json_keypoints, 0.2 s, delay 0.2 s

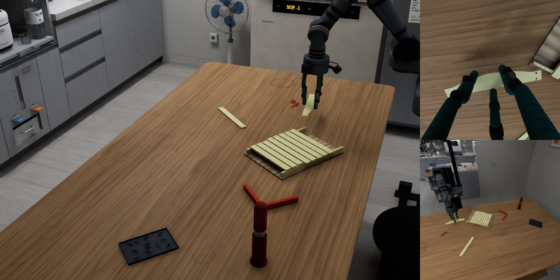R 534 77 83, 0 0 -100, -58 82 0, 51. Base. Camera 179 1920 945, 35 -80 -49, -92 -40 -2
{"arm": {"points": [533.8, 77.7, 202.6, 554.0, 48.5, 82.6, 513.4, 106.3, 82.5]}, "base": [0.0, 0.0, 0.000]}

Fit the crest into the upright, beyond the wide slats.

{"arm": {"points": [506.5, 136.5, 202.1, 532.5, 116.6, 82.1, 480.3, 156.6, 82.1]}, "base": [0.0, 0.1, 0.000]}
